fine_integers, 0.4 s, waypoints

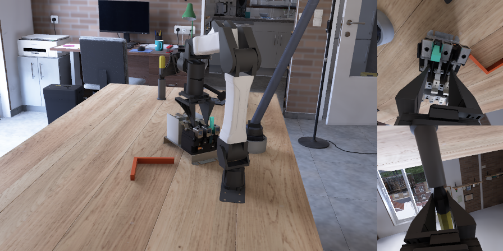R 448 -584 889, 95 19 -26, -20 98 1, 30. L 183 108 884, 2 -3 -100, 77 64 0, 48. Camera 65 1336 1302, 12 -94 -33, -99 -14 3
44799,-58413,88914,-1786,18267,1475,3009,18341,10809,88435,13163,28122,-322,4773

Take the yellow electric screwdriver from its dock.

44858,-58515,95374,-1897,18153,1292,2009,18385,10584,90659,13257,27337,-1155,5274
